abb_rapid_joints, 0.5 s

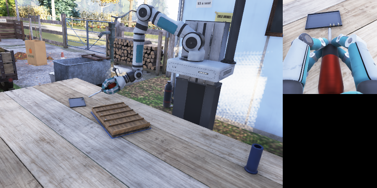R joints 76 58 121 132 66 -30, 352 -466 830, 81 -44 -40, -54 -28 -79, 19, tips 0 -19 145, 17 -6 145, 10 14 145, -10 14 145, -17 -6 146. Torso joints 716. Base. Camera 1223 552 1293, -73 -59 -34, -64 77 5
MoveAbsJ [75.9,58.5,120.6,132.1,66.3,-29.7], vmax, fine, tool0;
g_MoveTo 19.5;
Set_thumb [0.0,-18.8,145.3];
Set_index [17.5,-5.7,145.2];
Set_middle [10.4,14.1,145.2];
Set_ring [-10.1,13.6,145.0];
Set_little [-16.7,-5.7,145.6];
Set_torso [715.5];
Set_base [0.0,0.0,0.0];

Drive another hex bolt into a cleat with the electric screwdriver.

MoveAbsJ [74.0,59.4,118.0,133.5,65.1,-28.4], vmax, fine, tool0;
g_MoveTo 4.9;
Set_thumb [2.0,4.2,130.2];
Set_index [-12.5,2.2,122.2];
Set_middle [-2.6,-4.9,130.2];
Set_ring [6.2,-11.6,122.8];
Set_little [12.3,0.2,125.6];
Set_base [0.1,-0.1,0.0];
